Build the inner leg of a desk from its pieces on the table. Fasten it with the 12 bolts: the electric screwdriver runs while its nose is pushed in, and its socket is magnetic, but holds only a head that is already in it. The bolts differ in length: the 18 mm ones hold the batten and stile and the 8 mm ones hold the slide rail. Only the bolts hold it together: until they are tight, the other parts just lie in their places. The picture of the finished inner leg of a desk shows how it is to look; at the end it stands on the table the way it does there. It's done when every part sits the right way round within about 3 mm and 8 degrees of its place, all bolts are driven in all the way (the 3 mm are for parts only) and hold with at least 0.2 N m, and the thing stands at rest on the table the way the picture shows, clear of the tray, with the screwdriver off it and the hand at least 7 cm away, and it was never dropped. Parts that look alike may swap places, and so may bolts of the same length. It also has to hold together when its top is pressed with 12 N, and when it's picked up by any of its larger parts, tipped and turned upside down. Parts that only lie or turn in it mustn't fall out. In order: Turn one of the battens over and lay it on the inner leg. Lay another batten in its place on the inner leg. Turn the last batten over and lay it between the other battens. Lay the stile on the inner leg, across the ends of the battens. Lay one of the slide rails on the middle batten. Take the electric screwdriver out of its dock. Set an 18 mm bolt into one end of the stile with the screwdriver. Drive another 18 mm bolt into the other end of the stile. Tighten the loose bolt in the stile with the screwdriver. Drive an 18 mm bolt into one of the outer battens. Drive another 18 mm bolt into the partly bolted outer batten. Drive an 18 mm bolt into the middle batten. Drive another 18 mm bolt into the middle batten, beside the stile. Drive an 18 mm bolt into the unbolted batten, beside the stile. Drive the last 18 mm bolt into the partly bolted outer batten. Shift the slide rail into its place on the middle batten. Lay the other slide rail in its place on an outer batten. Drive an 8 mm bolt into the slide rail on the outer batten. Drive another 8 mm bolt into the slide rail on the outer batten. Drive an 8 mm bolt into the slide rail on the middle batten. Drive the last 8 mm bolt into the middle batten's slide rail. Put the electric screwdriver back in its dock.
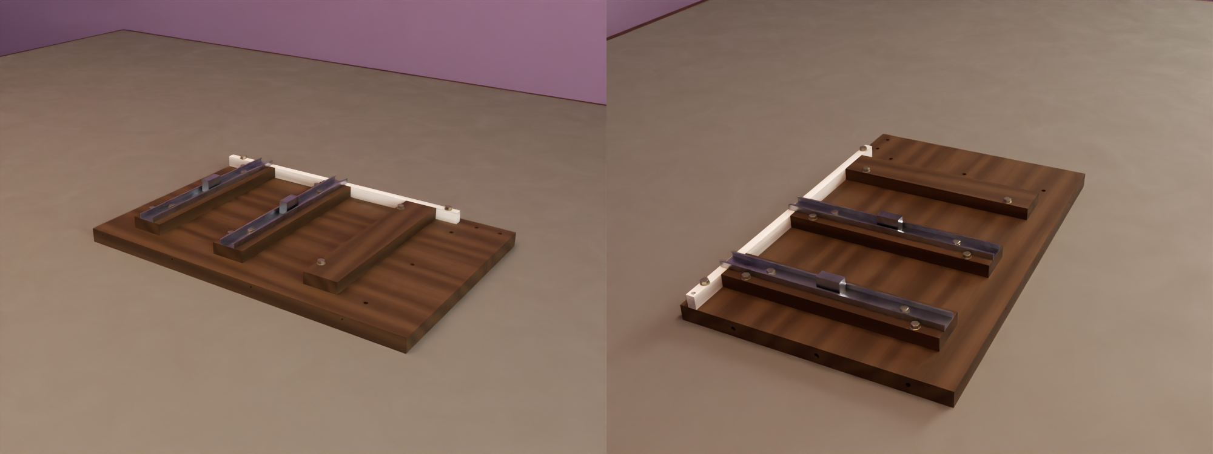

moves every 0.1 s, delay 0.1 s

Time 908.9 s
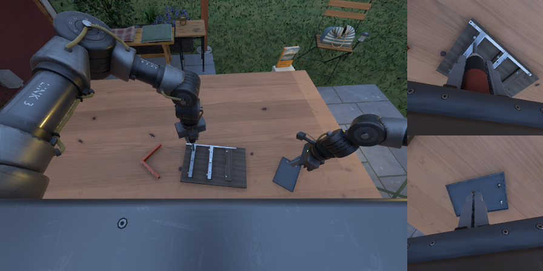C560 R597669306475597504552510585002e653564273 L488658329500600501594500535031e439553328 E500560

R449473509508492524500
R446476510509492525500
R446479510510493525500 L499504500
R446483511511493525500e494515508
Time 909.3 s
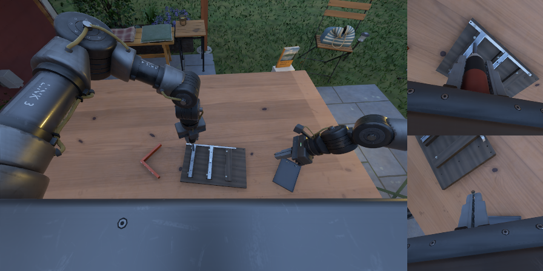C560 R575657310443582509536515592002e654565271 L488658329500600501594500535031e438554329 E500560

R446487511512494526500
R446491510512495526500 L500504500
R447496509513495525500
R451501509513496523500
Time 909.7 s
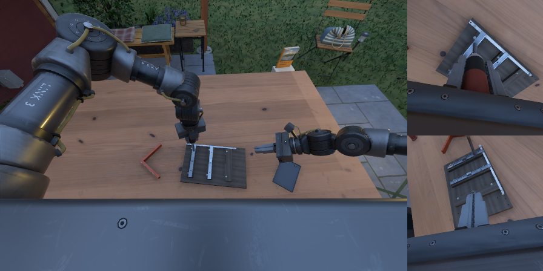C560 R552652314416553513522511597002e650574275 L488659329500600501594500535031e439554329 E500560

R457505508511498521500e475541516
R469506506507499515500
R482505503505500508500
R492503501
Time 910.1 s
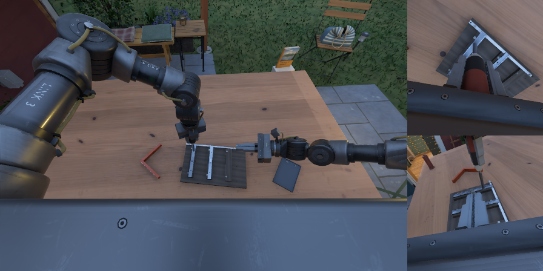C560 R534652317404525515516502599002e640589282 L489659329499600501594500535031e439554328 E500560

hold
L500504500
hold
hold
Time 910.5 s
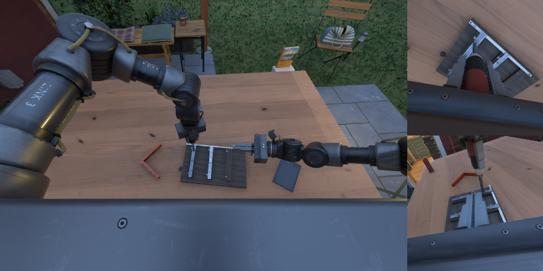C560 R532653318404522516516500599002e639592282 L488659329499600501594500535031e439554329 E500560

hold
R499500500500500501500
hold
hold
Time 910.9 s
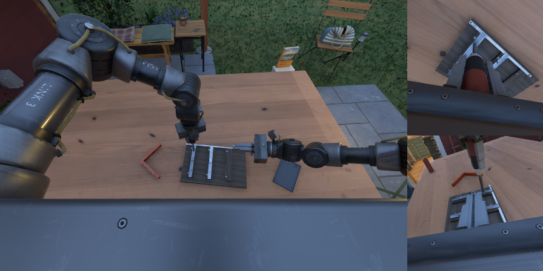C560 R532653318404521516516500599002e638592282 L489659329500600501593500536031e439554329 E500560

L500504500
hold
hold
hold
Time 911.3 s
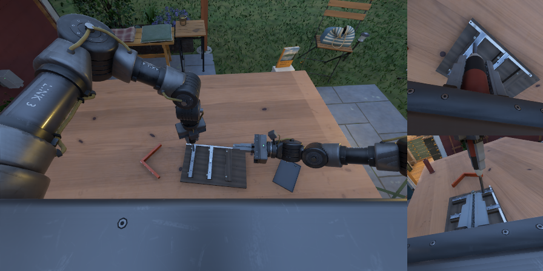C560 R532653318404521516516500599002e638592282 L489659329499600501594500535031e439554329 E500560

hold
hold
hold
hold
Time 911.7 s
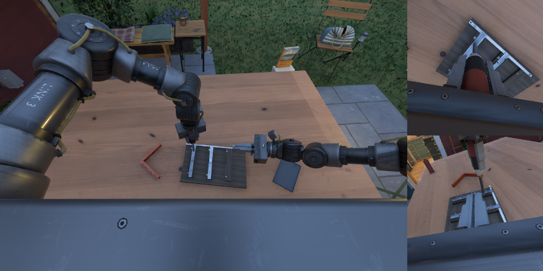C560 R532653318404521516516500599002e638592282 L489659329499600501594500535031e439554329 E500560

hold
hold
hold
hold
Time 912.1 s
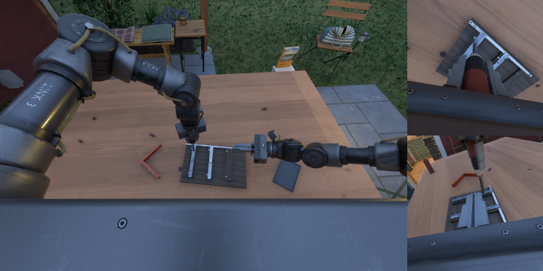C560 R532653318404521516516500599002e638592282 L489659329499600501594500535031e439554329 E500560

hold
hold
hold
hold
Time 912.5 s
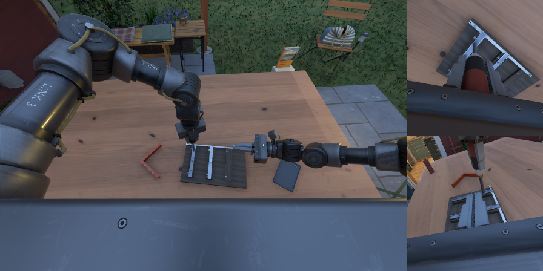C560 R532653318404521516516500599002e638592282 L489659329499600501594500535031e439554329 E500560

hold
hold
hold
hold
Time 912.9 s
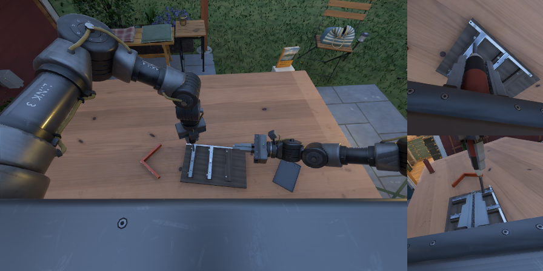C560 R532653318404521516516500599002e638592282 L489659329499600501594500535031e439554329 E500560

hold
hold
hold
hold
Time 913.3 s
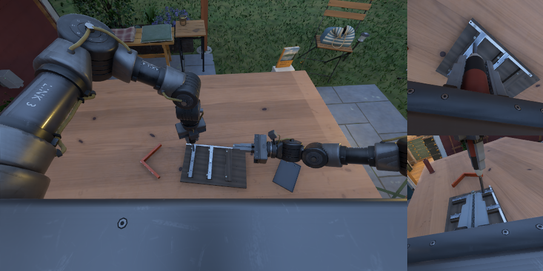C560 R532653318404521516516500599002e638592282 L489659329499600501594500535031e439554329 E500560

hold
hold
hold
hold
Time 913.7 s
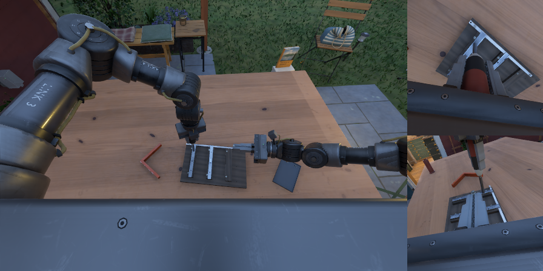C560 R532653318404521516516500599002e638592282 L489659329499600501594500535031e439554329 E500560

hold
hold
hold
hold
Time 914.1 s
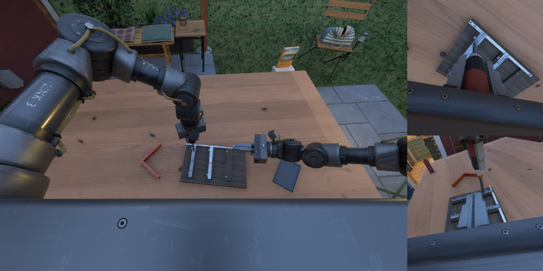C560 R532653318404521516516500599002e638592282 L489659329499600501594500535031e439554329 E500560

hold
hold
hold
hold
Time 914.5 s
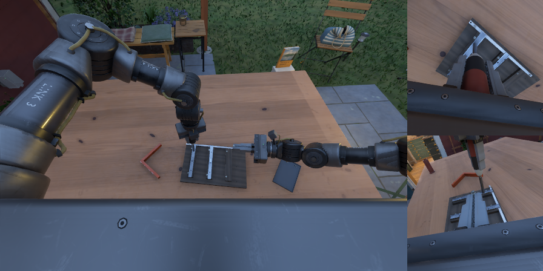C560 R532653318404521516516500599002e638592282 L489659329499600501594500535031e439554329 E500560

hold
hold
hold
hold
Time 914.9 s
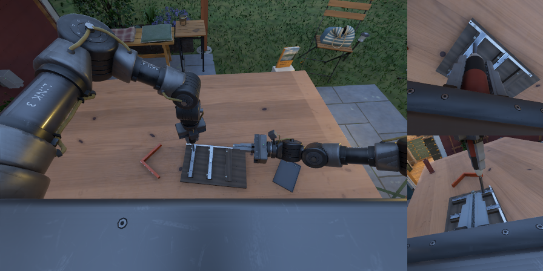C560 R532653318404521516516500599002e638592282 L489659329499600501594500535031e439554329 E500560

hold
hold
hold
hold
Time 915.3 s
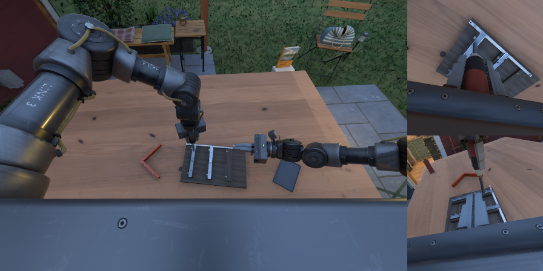C560 R532653318404521516516500599002e638592282 L489659329499600501594500535031e439554329 E500560

hold
hold
hold
hold
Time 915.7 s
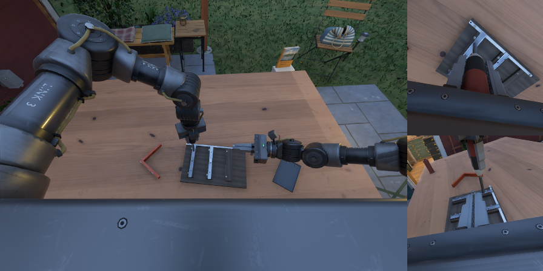C560 R532653318404521516516500599002e638592282 L489659329499600501594500535031e439554329 E500560

hold
hold
hold
hold
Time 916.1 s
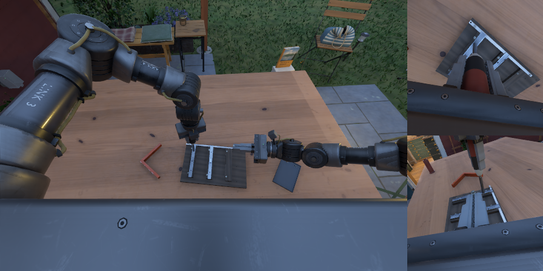C560 R532653318404521516516500599002e638592282 L489659329499600501594500535031e439554329 E500560

hold
hold
hold
hold
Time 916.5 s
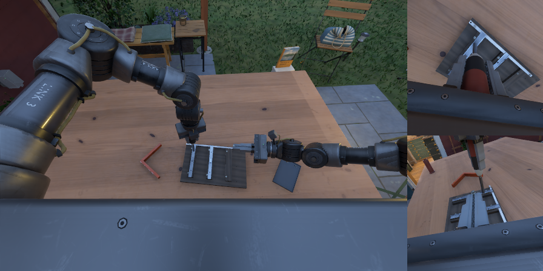C560 R532653318404521516516500599002e638592282 L489659329499600501594500535031e439554329 E500560

hold
hold
hold
hold
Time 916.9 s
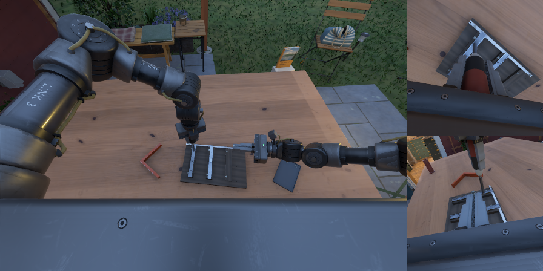C560 R532653318404521516516500599002e638592282 L489659329499600501594500535031e439554329 E500560

hold
hold
L499503496504500499500
L499502489511500499500
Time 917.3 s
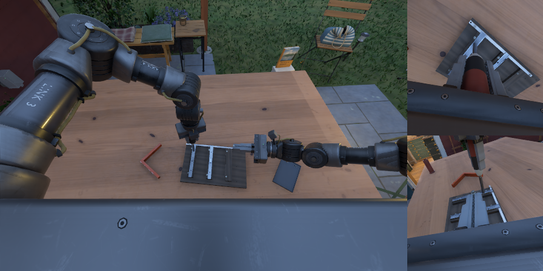C560 R532653318404521516516500599002e638592282 L489659329499600501594500535031e439554329 E500560

L498501483516500498500
L498502482518500498500e519503499
Re500499501 L498505482518500499500
R501500501 L498506482517500499500
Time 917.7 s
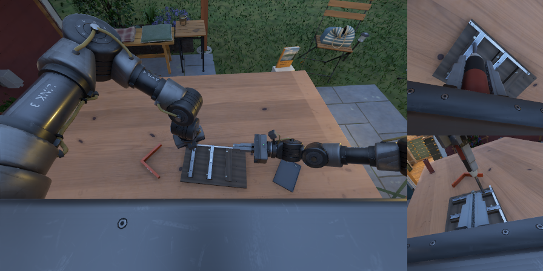C560 R532652318404521516516500599002e639592282 L488657323502597524593490534031e443554329 E500560

L498501485513500499500
L499491492506500499500
R497501500 L500482498
R493503501 L500482501
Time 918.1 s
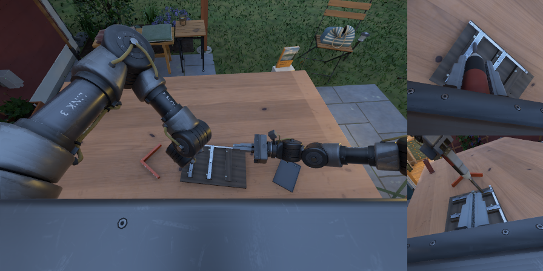C560 R532653317403521516516500599002e638592282 L487658317503590543593482531031e458557326 E500560

R487506503 L502481501498500500500
R479510504 L506474502494500501500
R471515505 L511467505488500502500
R464518506 L518465510481500502500
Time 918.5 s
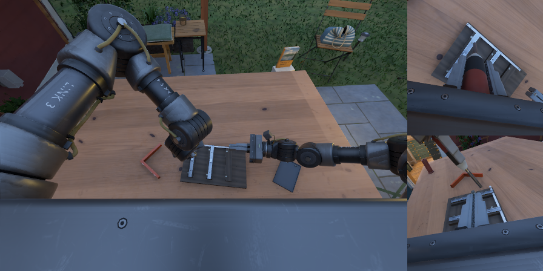C560 R527656319403521516516500599002e634595285 L489649317503592539593483532031e455548326 E500560

R461518507 L521465513477501501500
R459518507 L521466512477501501500
R462518506 L516476509482500501500
R468515505 L510494504491500500500
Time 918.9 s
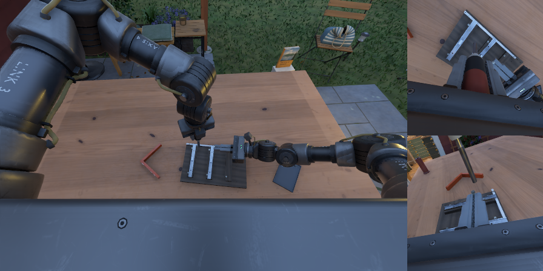C560 R511663321403521516516500599002e622606290 L497635322500600509594497535031e445536326 E500560

R475512504 L503505501
R482508502 L500504500500500500500
R490504501
hold
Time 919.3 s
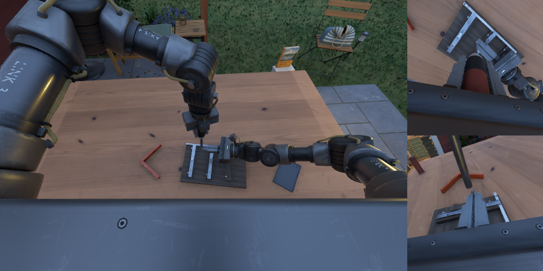C560 R499669323403521516516500599002e611612293 L499634323500600501594500535031e445537327 E500560

hold
R500500499
hold
hold
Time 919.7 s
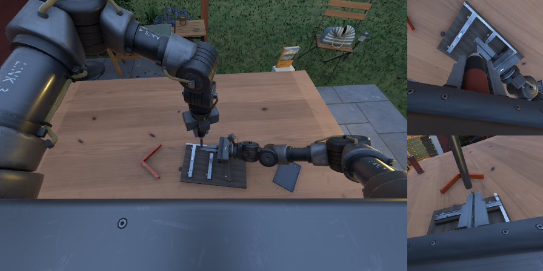C560 R498669323404521516516500599002e610613293 L499634323500600501594500535031e445537327 E500560

R500500500
hold
hold
hold
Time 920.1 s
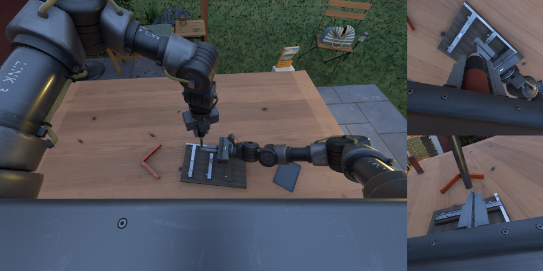C560 R498669323404521516516500599002e610613293 L499634323500600501594500535031e445537327 E500560

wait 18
L500500500
L499502501
L498505502
L498506502
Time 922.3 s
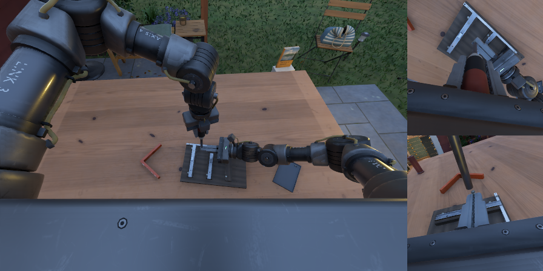C560 R498669323404521516516500599002e610613293 L499635323500600501594500535031e445537327 E500560

L499505501
L500505500
L500505499
L500505499
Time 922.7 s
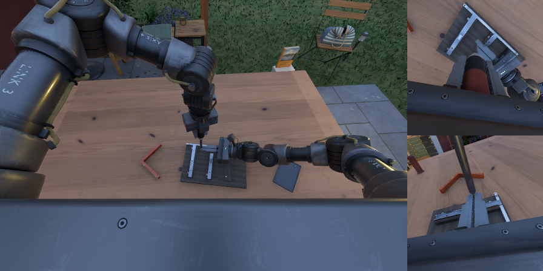C560 R498670323404521516516500599002e610613293 L498637324500600501594500535031e445539327 E500560

L499506500
L499505500
hold
L500503499
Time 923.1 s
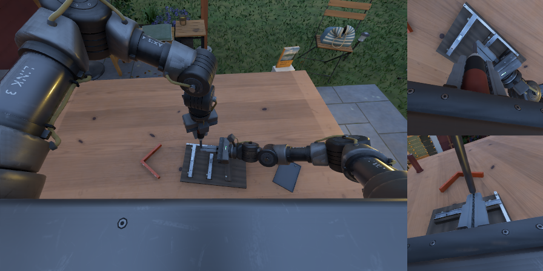C560 R498670323404522516516500599002e610613293 L498638324499600501594500535031e445540327 E500560

R500497500
hold
hold
L500499499
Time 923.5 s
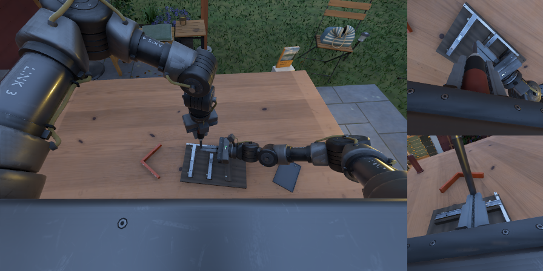C560 R498669323404522516516500599002e610612293 L498639324500600501594500535031e445540327 E500560

L500496499
L501497499
hold
hold
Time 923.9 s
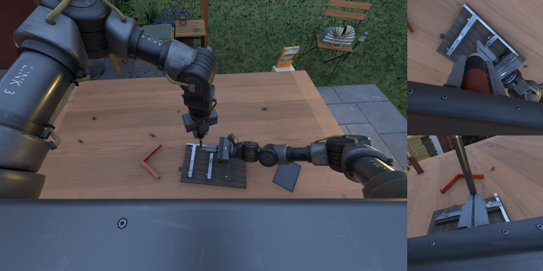C560 R498669323404521516516500599002e610612293 L498638324499600501594500535031e445539327 E500560

L500499499
Le500497500
L500499499
hold
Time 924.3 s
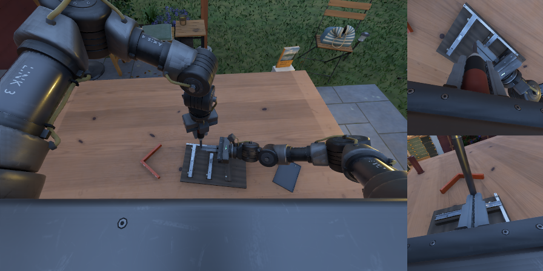C560 R498669323403521516516500599002e610613293 L498638323499600502594500535031e445539327 E500560

hold
hold
hold
hold
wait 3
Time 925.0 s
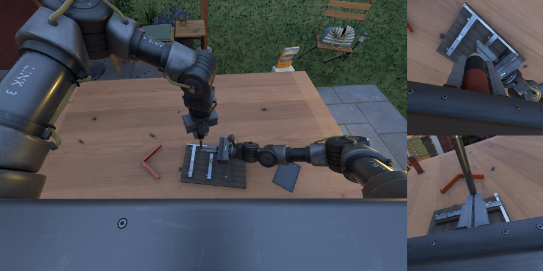C560 R498670323403521516516500599002e610613293 L498639324499600501594500535031e446540327 E500560

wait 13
R499500500500500500514
R499500500500500500511
hold
hold
R501500499
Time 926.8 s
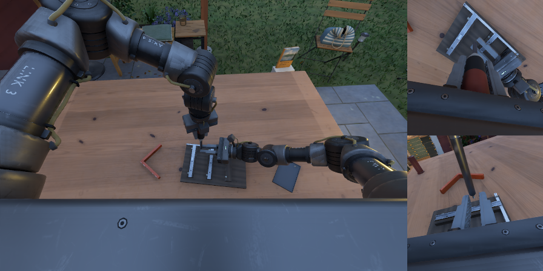C560 R498670323403521516516500599013e610613293 L498639323500600501594500535031e445540327 E500560

R504499499
R508498499
R512497498 L500497500
R514497496 L499496500
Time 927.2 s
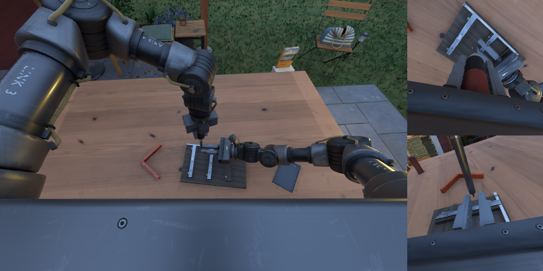C560 R500670323403521516516500599013e611612292 L498639323500600501594500535031e445540327 E500560

R512498497
R510499498499500499500 L499499498
R513500499498500496500 L497501495
R519502499497500493500 L494504489
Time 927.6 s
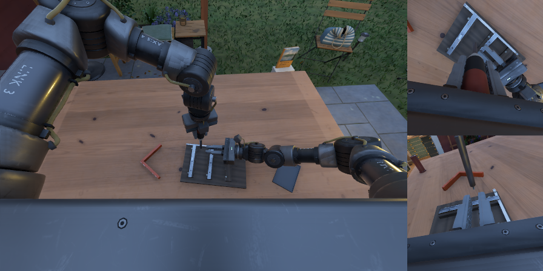C560 R505669322404521516516500599013e615610291 L498638323500600501594500535031e445539327 E500560

R527504499495501489500 L489509479
R536506498493502486500 L485512471
R544506498492502484500e528468503 L481513466
R550506497491502482500 L480515465e496513501
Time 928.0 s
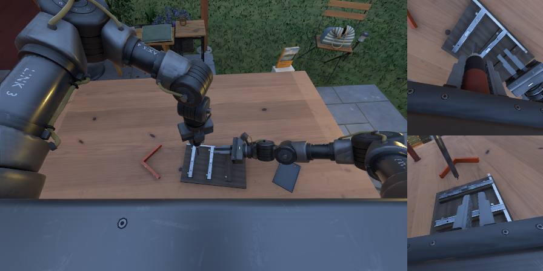C560 R517671321408537515518505598013e624602291 L494642315500600501594500535031e443542327 E500560

R553506496491503480500 L483519471
R554506495491503480500 L488520480
R555508494491504480500 L494519489
R554507495491504480500 L498513497
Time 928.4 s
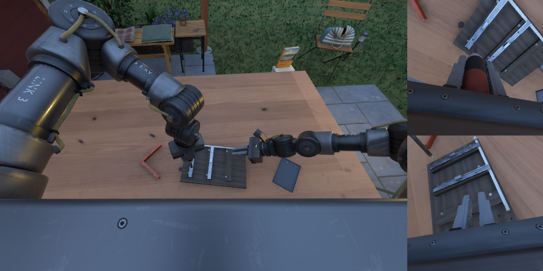C560 R539673320423563513525511596013e635587290 L487649303500600501594500535031e442549328 E500560

R554507494492504480500 L500505500
R555506495492505480500
R556506496493506479500
R556507496493506479500e505481502
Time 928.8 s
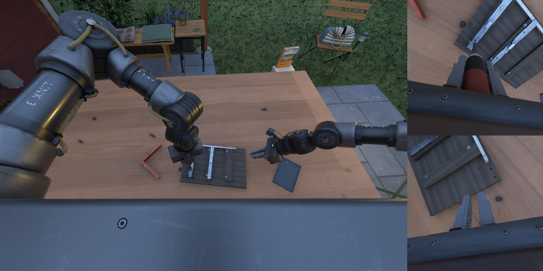C560 R563676317445583509535513593013e641576287 L486653302500600501594500535031e441553328 E500560

R555508496493506479500
R555506497494506479500
R555504497494506479500
R554505496495506480500
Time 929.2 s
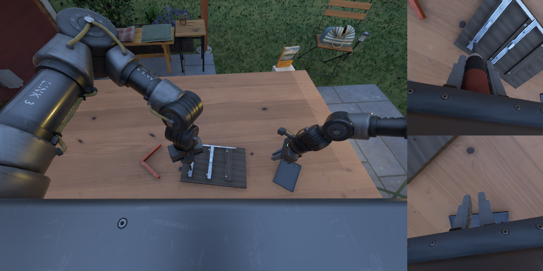C560 R587677316473596504547509588013e644569287 L486652302500600501594500535031e441552328 E500560

R546510496496505482500
R533515497497504487500e495509504
R517516499499502493500 L500500500
R505513499
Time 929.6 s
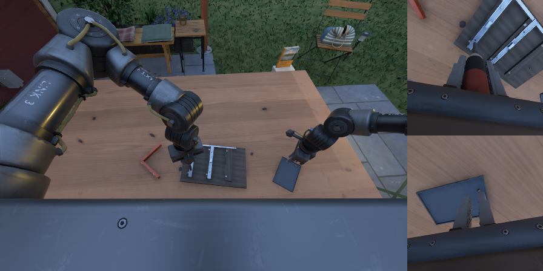C560 R606682315498600500555501583013e643569289 L486652302500600501594500535031e441552328 E500560

R500506500500500499500
R499501500
hold
hold
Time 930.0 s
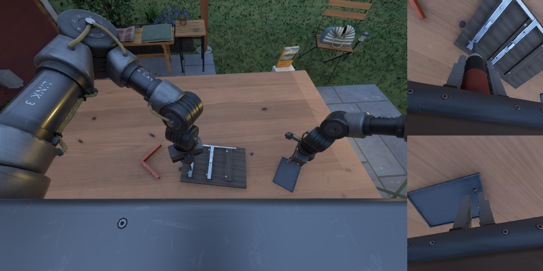C560 R607685315500600499556500583013e642571289 L486652302500600501594500535031e442552328 E500560

hold
hold
hold
hold
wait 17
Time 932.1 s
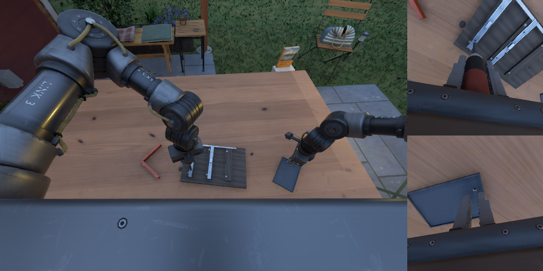C560 R607685314500600499556500583013e642571289 L486652302500600501594500535031e442552328 E500560

hold
hold
hold
hold
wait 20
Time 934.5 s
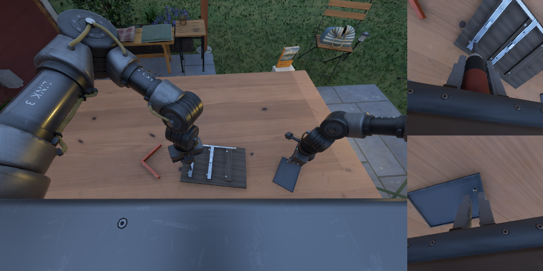C560 R607685314500600499556500583013e642571289 L486652302500600501594500535031e442552328 E500560

hold
hold
hold
hold
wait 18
